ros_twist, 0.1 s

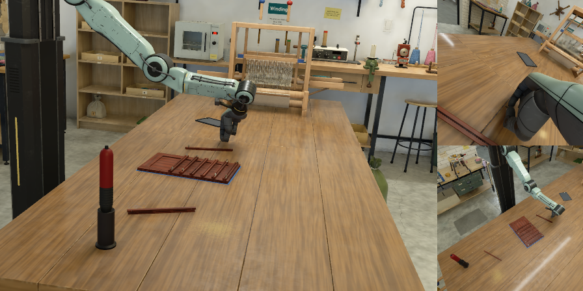R 629 163 16, -13 -8 -99, -40 91 -2, 0, tips 22 47 128, 25 67 130, 8 53 82, -14 50 72. Base. Camera 1140 -1741 566, -26 93 -28, 96 29 7

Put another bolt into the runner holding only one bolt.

twist: {linear: {x: 0.045, y: -0.036, z: 0.045}, angular: {x: 0.34, y: -0.55, z: -0.03}}
gripper: {position: 0.000}
thumb: {thumb_x: 0.000, thumb_y: 0.000, thumb_z: 0.000}
index: {index_x: 0.000, index_y: 0.000, index_z: 0.000}
middle: {middle_x: 0.000, middle_y: 0.000, middle_z: 0.000}
ring: {ring_x: 0.000, ring_y: 0.000, ring_z: 0.000}
cmd_vel: {linear: {x: 0.000, y: 0.000}, angular: {z: 0.00}}
